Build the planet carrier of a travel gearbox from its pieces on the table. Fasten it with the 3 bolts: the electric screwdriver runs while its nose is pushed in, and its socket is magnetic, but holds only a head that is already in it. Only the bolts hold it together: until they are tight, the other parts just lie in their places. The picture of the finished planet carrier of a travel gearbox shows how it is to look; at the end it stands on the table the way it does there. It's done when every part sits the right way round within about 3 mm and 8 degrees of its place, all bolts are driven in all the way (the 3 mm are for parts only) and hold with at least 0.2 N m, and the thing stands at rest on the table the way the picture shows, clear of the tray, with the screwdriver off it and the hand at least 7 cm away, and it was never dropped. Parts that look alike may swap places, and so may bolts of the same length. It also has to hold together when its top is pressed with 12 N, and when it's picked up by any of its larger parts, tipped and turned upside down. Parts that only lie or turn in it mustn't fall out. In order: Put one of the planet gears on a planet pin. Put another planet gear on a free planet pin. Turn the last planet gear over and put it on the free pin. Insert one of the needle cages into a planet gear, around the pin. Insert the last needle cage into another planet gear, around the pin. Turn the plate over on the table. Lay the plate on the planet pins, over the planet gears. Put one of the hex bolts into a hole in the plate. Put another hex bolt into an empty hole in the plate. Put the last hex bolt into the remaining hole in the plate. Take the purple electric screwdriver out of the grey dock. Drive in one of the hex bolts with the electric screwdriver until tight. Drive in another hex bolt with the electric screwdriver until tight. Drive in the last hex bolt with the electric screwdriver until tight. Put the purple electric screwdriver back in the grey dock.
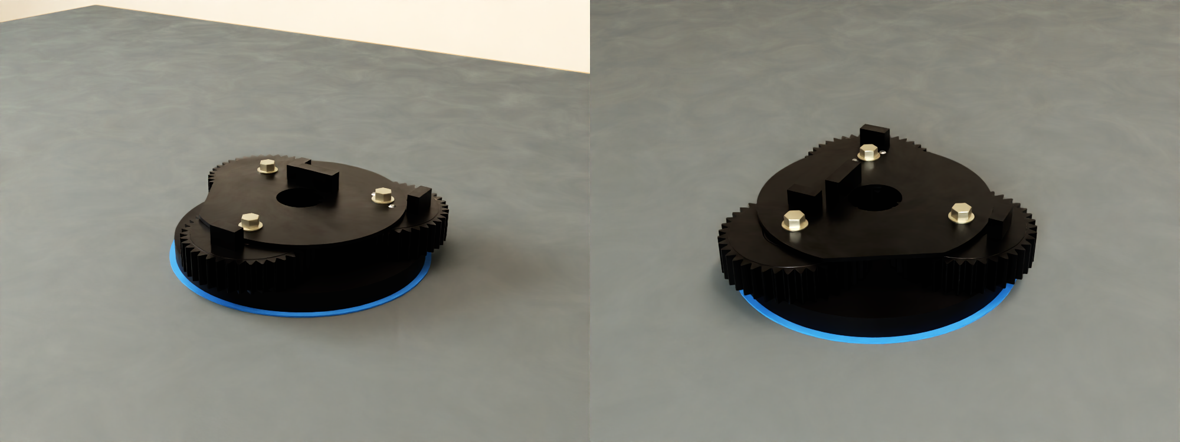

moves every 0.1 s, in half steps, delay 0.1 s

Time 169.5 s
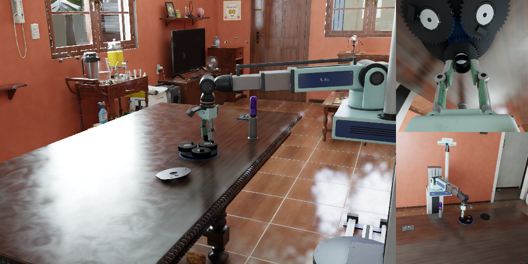C516 R506620670498600510438491578034e532562664

R500510498514500504500
R500510498514500504500
R502510498512500504500
R504510499510500501500
R506512501506500501500
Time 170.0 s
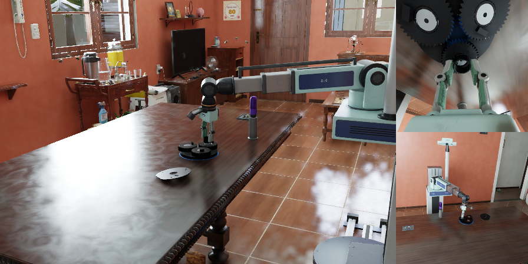C516 R506622669496598518438483577034e534564660

hold
R504506503500500502500
R504506501499500504500
R504506499
R501506496500500500500
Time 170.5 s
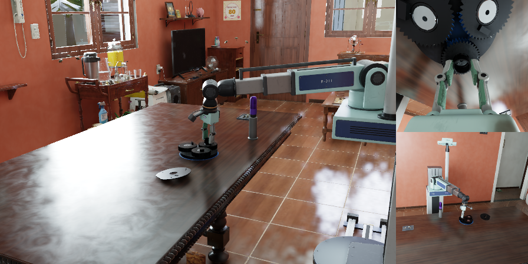C516 R507623670494598519438482577034e535565660

R497506496501500490500
R492506497500502484500
R490506501497502477500
R491506505491502477500
R491504509487502476500
